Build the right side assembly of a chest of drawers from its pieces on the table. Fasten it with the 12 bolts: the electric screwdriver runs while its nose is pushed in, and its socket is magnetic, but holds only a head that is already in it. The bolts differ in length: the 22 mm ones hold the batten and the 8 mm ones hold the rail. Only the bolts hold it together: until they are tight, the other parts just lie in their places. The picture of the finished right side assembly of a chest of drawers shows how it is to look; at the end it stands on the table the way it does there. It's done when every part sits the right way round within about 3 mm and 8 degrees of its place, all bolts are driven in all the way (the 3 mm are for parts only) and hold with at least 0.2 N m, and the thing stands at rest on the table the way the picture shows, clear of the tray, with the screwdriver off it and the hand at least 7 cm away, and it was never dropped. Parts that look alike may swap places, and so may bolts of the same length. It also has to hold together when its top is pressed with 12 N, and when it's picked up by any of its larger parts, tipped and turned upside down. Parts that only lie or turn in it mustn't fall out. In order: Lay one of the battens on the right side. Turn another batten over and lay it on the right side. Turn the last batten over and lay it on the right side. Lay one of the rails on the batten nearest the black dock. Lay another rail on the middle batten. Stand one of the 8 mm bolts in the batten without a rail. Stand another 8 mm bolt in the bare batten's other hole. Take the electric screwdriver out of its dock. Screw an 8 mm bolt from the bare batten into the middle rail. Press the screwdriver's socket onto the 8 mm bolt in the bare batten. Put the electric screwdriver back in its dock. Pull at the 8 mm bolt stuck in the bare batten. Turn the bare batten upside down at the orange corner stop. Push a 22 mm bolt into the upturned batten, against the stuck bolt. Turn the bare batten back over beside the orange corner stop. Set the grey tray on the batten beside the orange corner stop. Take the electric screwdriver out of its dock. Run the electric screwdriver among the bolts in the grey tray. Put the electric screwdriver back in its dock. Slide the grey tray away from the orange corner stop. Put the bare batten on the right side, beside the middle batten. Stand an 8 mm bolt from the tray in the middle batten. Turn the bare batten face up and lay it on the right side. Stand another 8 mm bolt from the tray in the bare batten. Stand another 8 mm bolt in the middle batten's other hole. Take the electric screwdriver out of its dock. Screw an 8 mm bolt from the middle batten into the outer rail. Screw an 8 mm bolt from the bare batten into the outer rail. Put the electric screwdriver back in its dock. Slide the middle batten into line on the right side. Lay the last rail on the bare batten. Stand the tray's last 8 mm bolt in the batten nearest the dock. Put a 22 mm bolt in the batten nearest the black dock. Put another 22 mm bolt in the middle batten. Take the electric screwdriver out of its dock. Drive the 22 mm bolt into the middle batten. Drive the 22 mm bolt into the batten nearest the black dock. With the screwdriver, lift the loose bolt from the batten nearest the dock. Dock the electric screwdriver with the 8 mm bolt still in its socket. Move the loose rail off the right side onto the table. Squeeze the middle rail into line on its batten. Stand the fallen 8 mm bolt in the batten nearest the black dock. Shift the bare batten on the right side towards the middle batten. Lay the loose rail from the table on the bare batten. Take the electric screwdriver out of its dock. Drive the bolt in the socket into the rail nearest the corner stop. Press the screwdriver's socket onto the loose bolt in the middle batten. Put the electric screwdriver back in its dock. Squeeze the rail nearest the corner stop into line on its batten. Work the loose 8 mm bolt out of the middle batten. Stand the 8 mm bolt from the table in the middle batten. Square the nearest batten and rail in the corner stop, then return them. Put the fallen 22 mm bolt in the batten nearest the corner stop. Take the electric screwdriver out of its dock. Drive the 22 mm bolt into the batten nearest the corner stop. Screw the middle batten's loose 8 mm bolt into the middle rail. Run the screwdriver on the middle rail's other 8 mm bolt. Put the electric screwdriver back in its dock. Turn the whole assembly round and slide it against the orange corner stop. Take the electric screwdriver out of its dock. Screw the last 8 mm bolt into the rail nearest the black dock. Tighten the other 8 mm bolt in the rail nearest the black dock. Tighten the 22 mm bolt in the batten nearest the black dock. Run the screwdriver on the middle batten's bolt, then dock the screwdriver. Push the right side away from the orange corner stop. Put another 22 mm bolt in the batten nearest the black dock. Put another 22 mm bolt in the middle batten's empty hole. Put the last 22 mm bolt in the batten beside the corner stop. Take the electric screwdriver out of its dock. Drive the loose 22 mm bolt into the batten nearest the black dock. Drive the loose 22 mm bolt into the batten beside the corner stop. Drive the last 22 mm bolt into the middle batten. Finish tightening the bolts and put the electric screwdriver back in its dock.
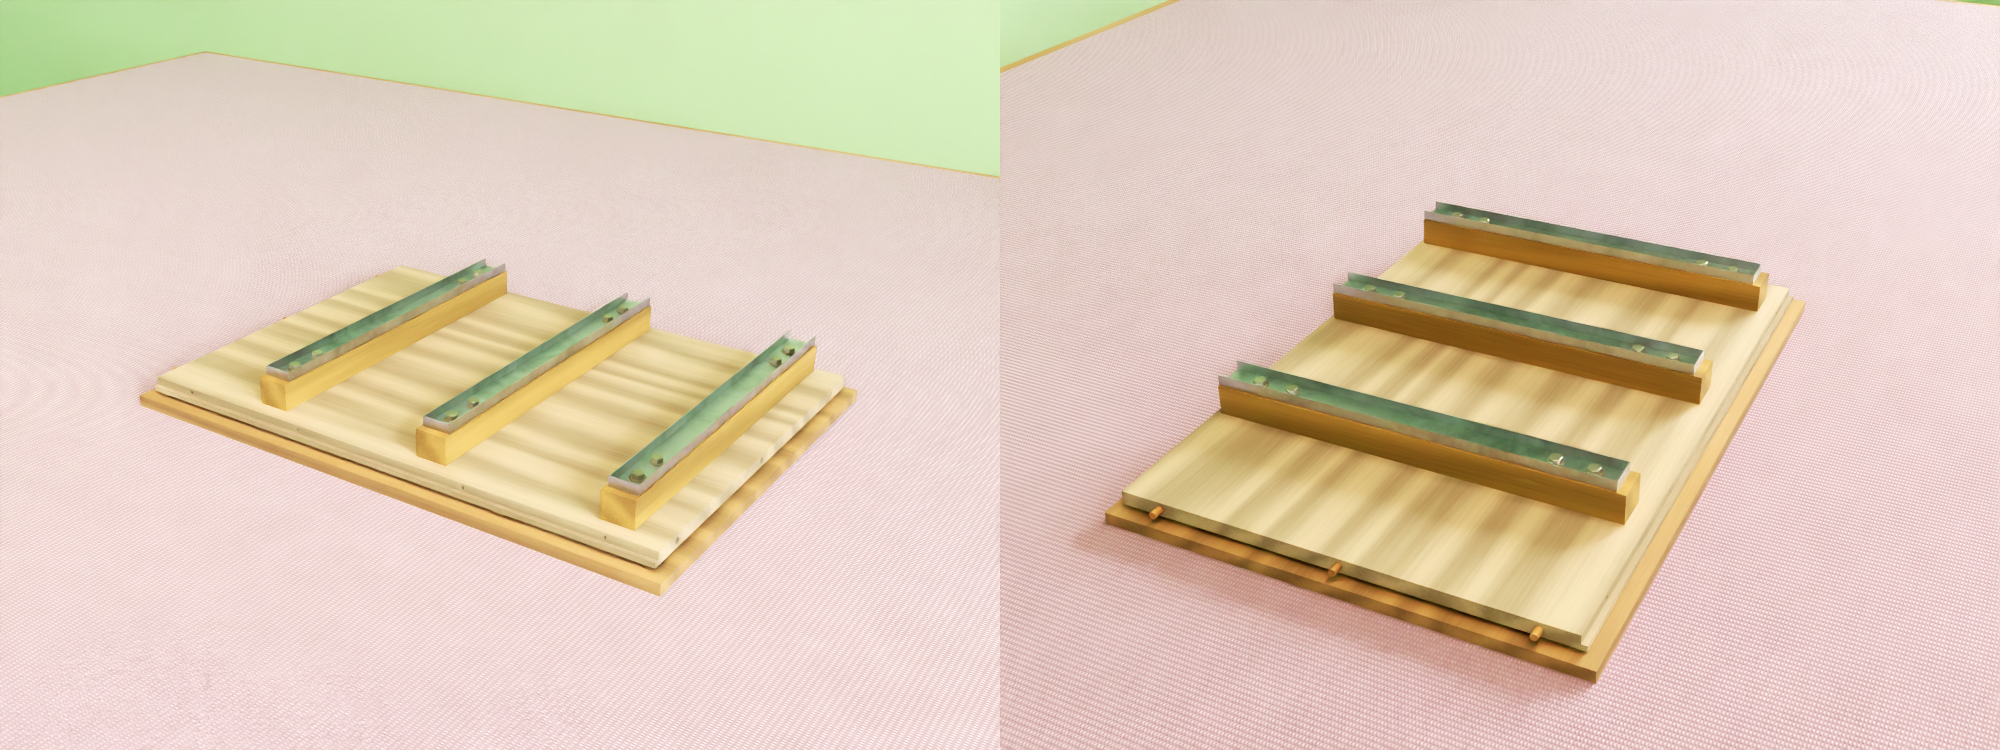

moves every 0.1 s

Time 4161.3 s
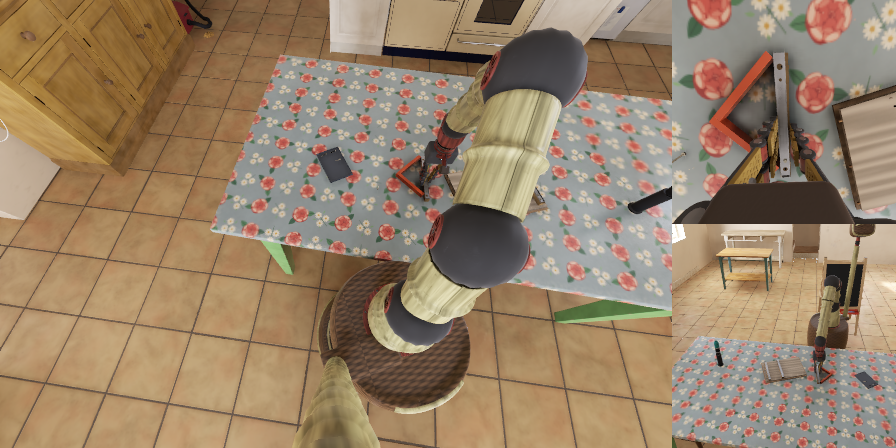C566 R586710390500600501600500495017e564559327

hold
R500498499500500499514
R500498499500500499513
hold
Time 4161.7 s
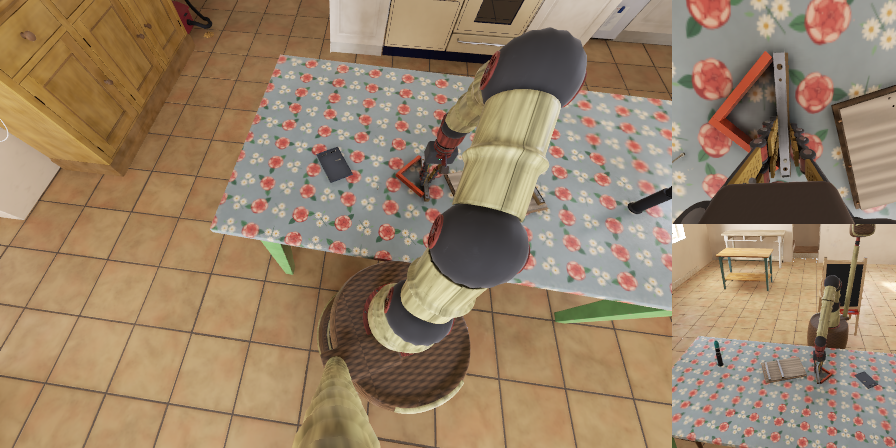C566 R586710390501600501600499495017e564559327

hold
hold
hold
hold
R499497499
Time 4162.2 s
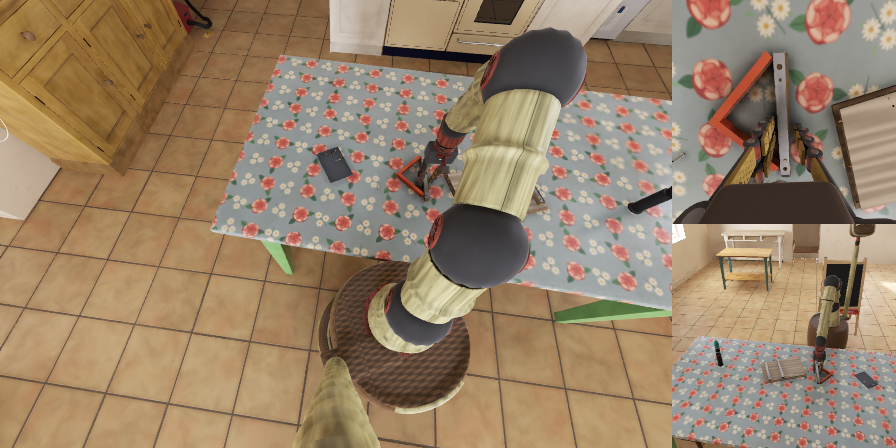C566 R586710390501600501600499495030e564559327

R499495499
R499492499
R500490499
R500488499
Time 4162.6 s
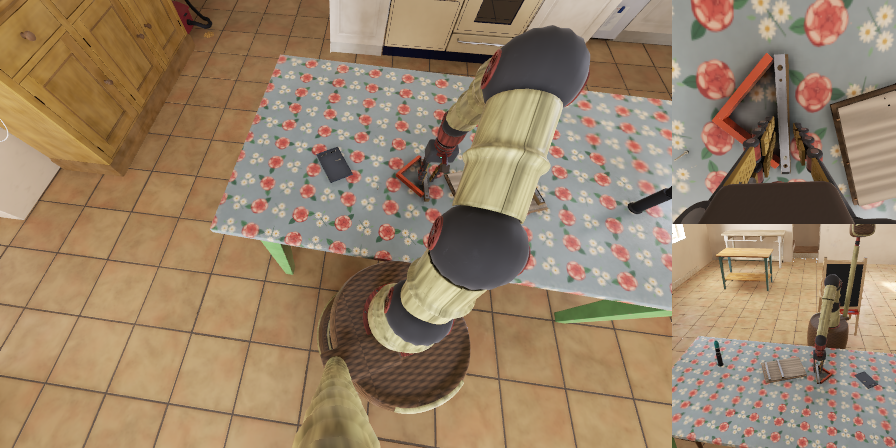C566 R586708390501600501600499495030e563558326

R500486499
R499487499
R499489500
R499492499
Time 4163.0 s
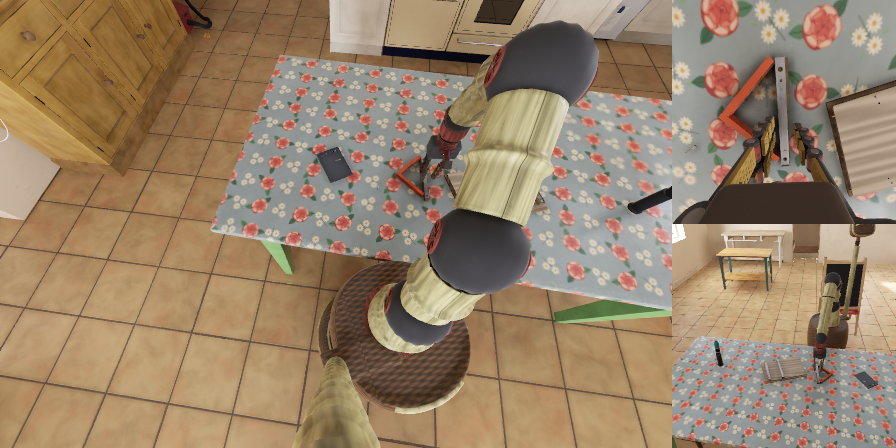C566 R586703391501600501600499495030e562555324

R500494499
hold
hold
hold
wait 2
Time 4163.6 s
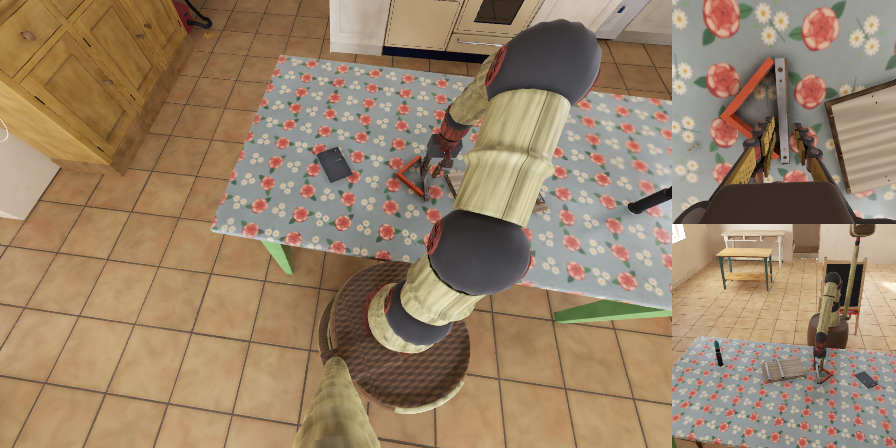C566 R586702390501600501600499495030e562555323

R499496499
R499494499
R500492499500502500500
R501490501500504500470
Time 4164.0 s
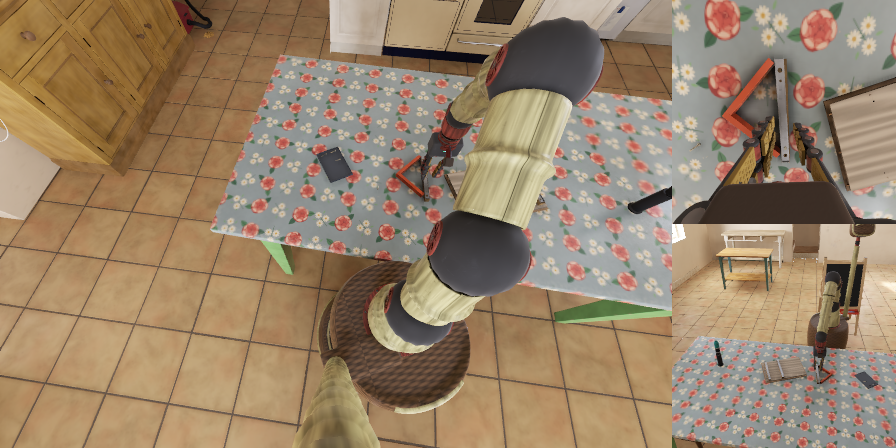C566 R586700390501600501600499493030e562554323

R502489504500509500500
R502490506500514500500
R503494509500519500500
R505497511500524500500
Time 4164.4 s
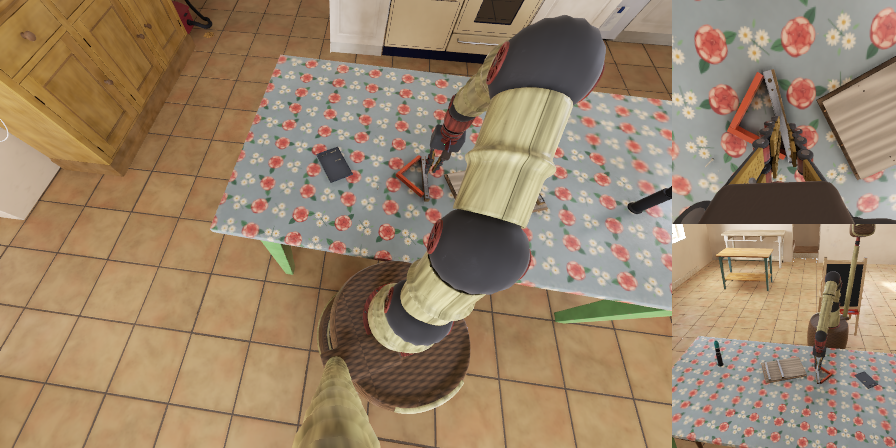C566 R588697394501600501595499470007e562554323

R506499512500527500500
R506499513501527500500
R505499513501527500500
R505499513500527500500
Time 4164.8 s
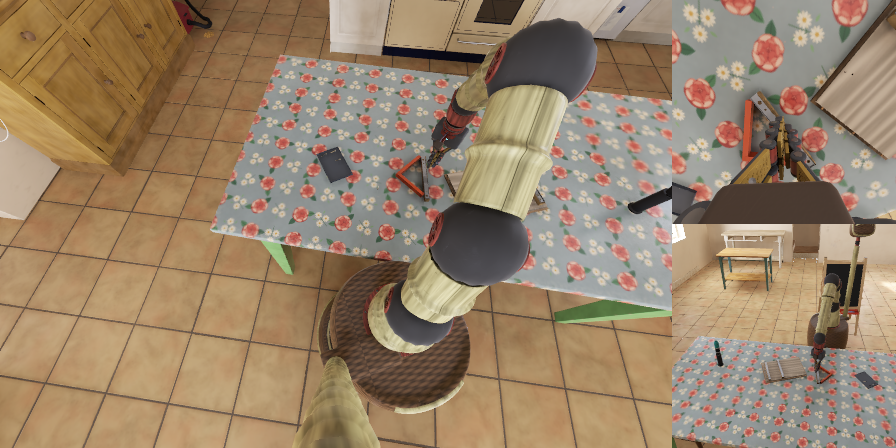C566 R590698400500600500576500435000e564556327

R506499512500527500500
R507499512500528500500
R507499512501528499500
R506500512501527499500
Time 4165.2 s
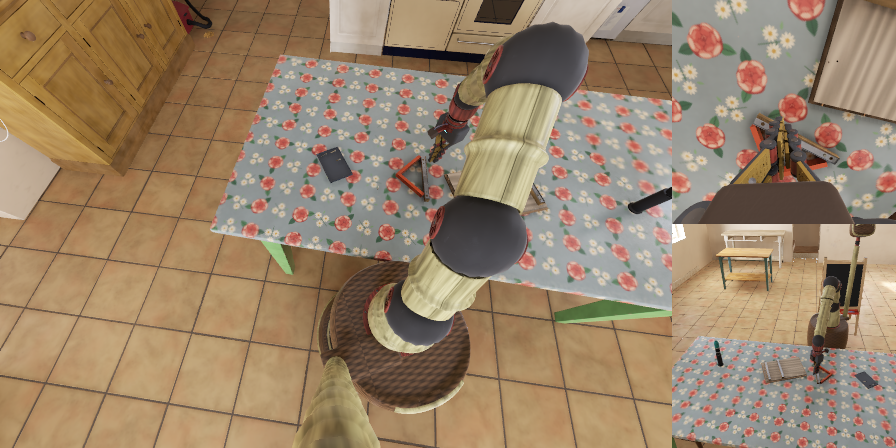C566 R593698405501600500543500410000e565559330

R505500513501527500500
R506500513500527500500
R506500512500524500500
R504502509500520500500
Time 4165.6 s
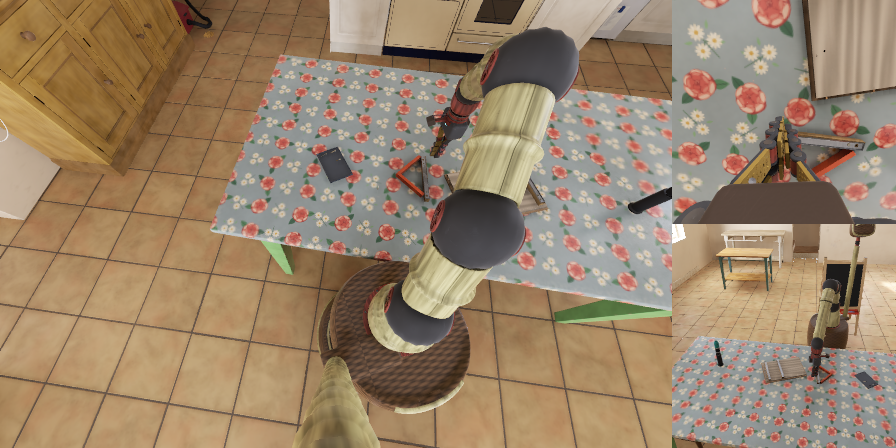C566 R595699410500600500511500401000e567563334

R502503506501515500500
R501506504501510499500
R501506502501506499500
R500507499
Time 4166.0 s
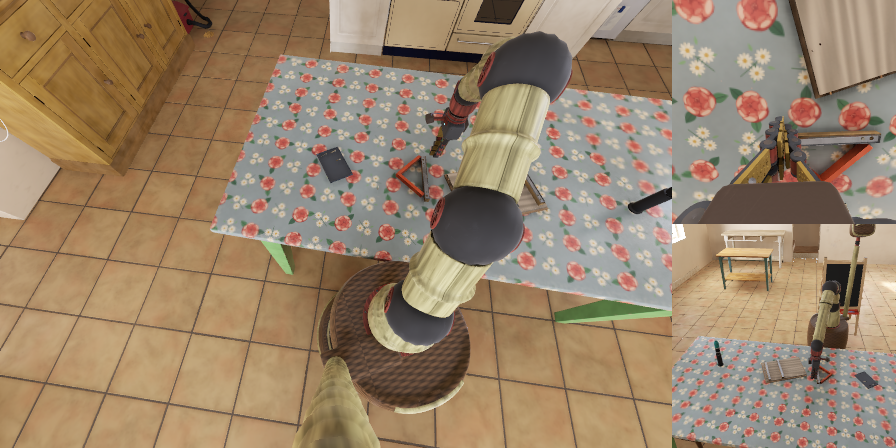C566 R596702413501600501494501400000e568565336

R500505498
R500502498
R500500499
R499499499
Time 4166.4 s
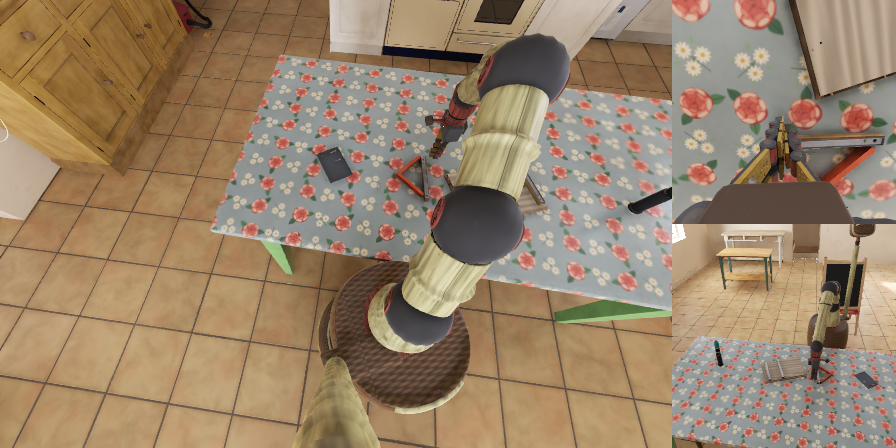C566 R596704412501600501494501400000e568566337

hold
hold
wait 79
R499500499
R499502498
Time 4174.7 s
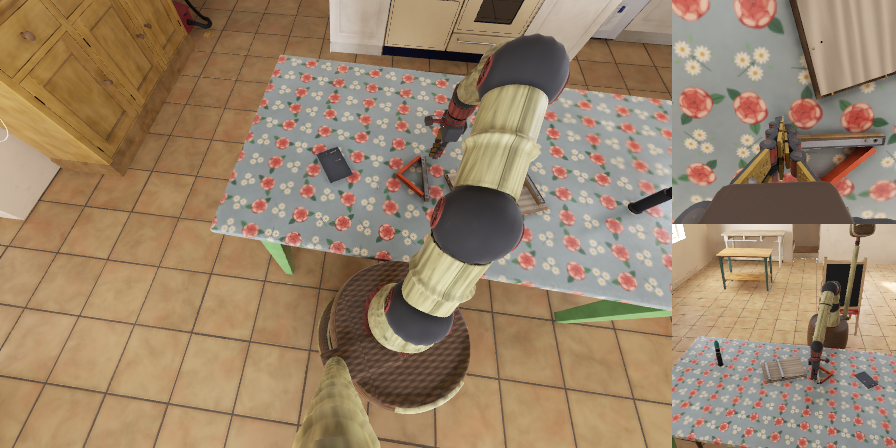C566 R596704413501600501494501400000e568567337

R499504498
R499505498
R498506498
R498506498
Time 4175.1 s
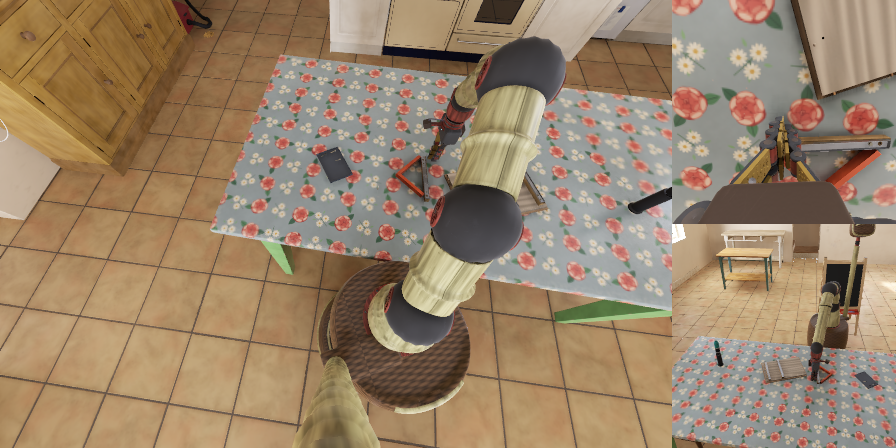C566 R596707412501600501494501400000e568568338

R498505498
R499504498
R499503498
R499502499
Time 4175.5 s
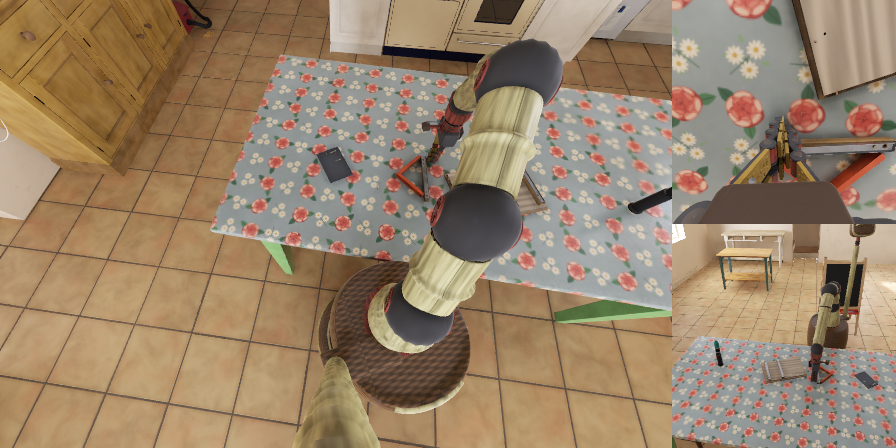C566 R596710412501600501494501400000e568569339

R499501499
hold
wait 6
R499498499
R498498499
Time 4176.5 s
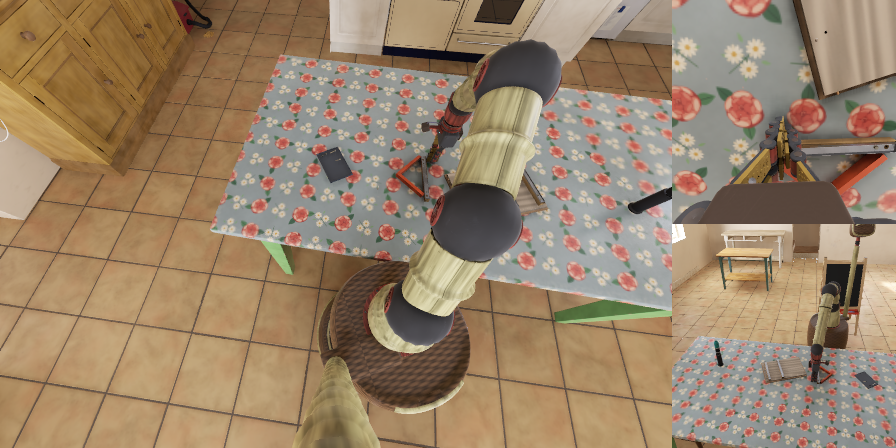C566 R595710412501600501494501400000e568570339

hold
R498498498
hold
R498498499
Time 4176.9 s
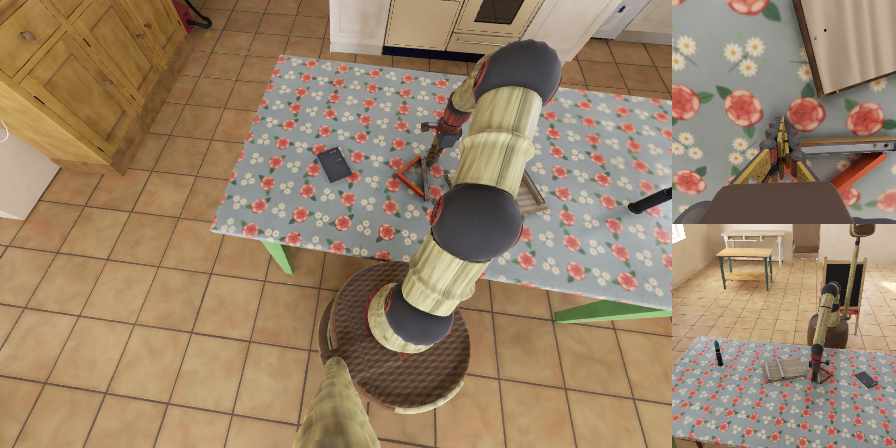C566 R595710412501600501494501400000e568569339

hold
R498498499
hold
R497497499
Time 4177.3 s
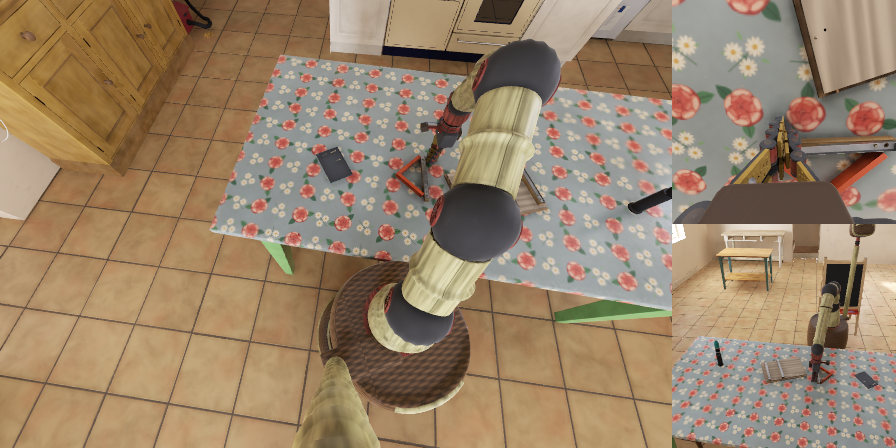C566 R595710412501600501494501400000e568569339

hold
hold
R499498499
hold
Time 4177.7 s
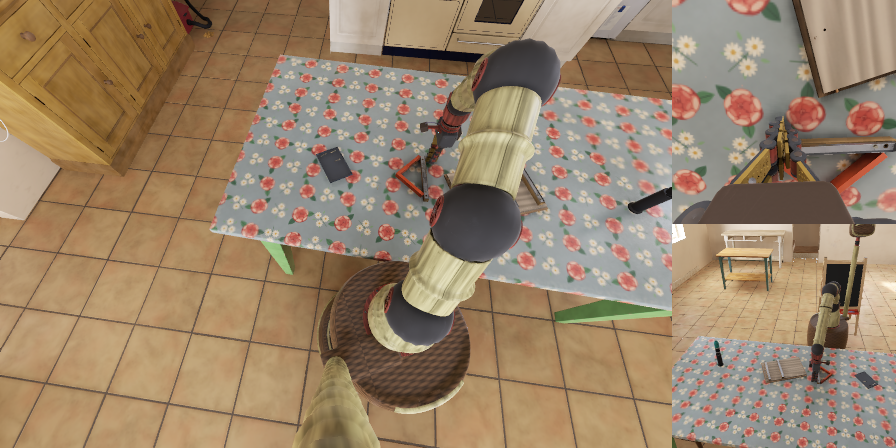C566 R594710412501600501494501400000e567569339

hold
hold
hold
hold
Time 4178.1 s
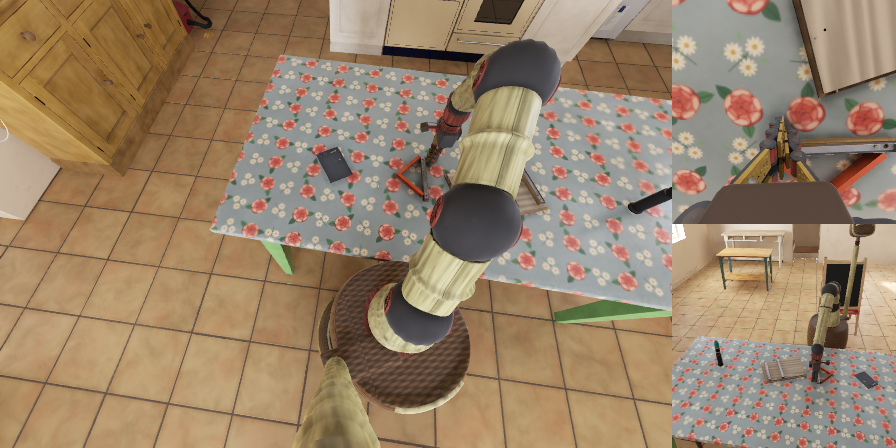C566 R595710412501600501494501400000e568569339

hold
hold
hold
hold
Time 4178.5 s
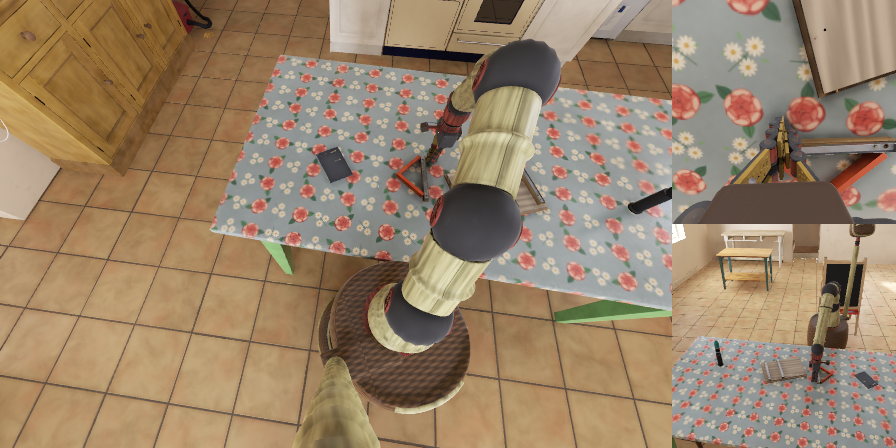C566 R595710412501600501494501400000e568569339

hold
hold
hold
hold
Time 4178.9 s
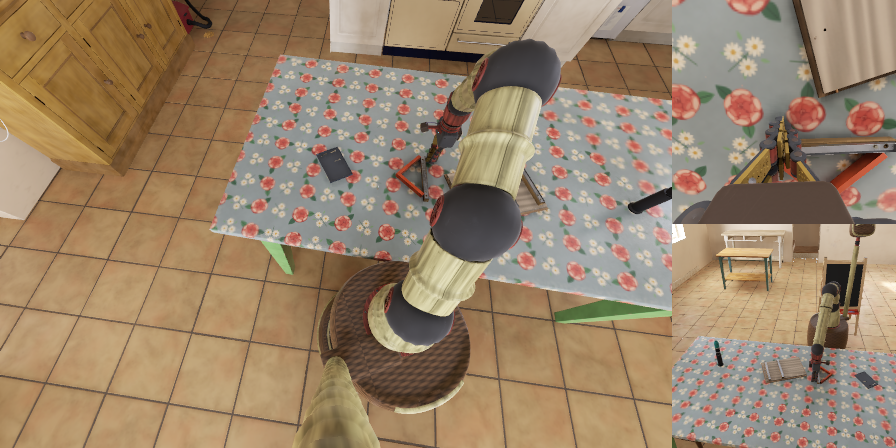C566 R595710412501600501494501400000e568569339

hold
hold
hold
hold
